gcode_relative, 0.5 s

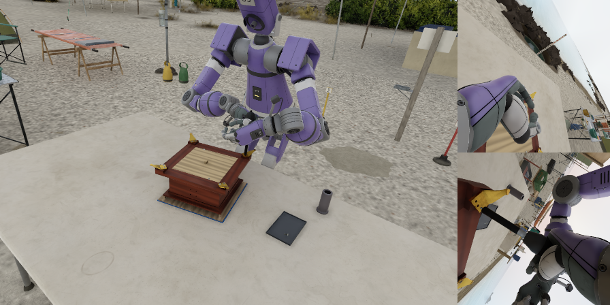R 420 210 281, 87 49 -10, -50 86 -6, 0, tips 12 51 118, 20 34 119, 7 41 72, -10 38 69. L 525 185 336, -13 -98 -17, -90 5 43, 3, tips 17 -34 107, 18 -60 108, 6 -43 74, -10 -40 66. Base. Camera 1281 745 763, -71 -51 -49, -61 79 7

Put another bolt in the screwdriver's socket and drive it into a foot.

T1 G91 G1 X2.0 Y1.7 Z-2.5
T1 M100 (index) -0.1 -0.2 -0.8
T2 G91 G1 X0.0 Y0.0 Z0.0 A0.0 B0.0 C0.0 S2.6
